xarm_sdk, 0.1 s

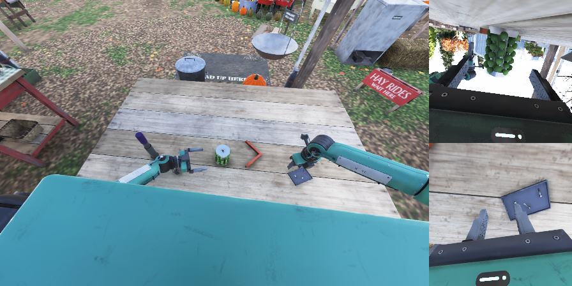R 460 -371 94, 0 1 -100, 27 -96 -1, 47. L 455 115 72, 34 -92 -18, 94 35 0, 110. Base. Camera 122 8 790, 52 7 -85, 12 -99 0
right.set_servo_cartesian([460.0, -371.0, 94.5, -179.6, -0.1, 15.9])
right.set_gripper_position(361)
left.set_servo_cartesian([455.2, 115.0, 72.2, -179.3, 79.7, 111.0])
left.set_gripper_position(848)
base.move(0.0, 0.0, 0.0)

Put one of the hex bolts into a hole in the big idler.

right.set_servo_cartesian([458.8, -403.0, 70.5, -179.6, -0.1, 22.9])
left.set_servo_cartesian([455.3, 115.0, 72.2, -179.2, 79.7, 111.2])
left.set_gripper_position(850)
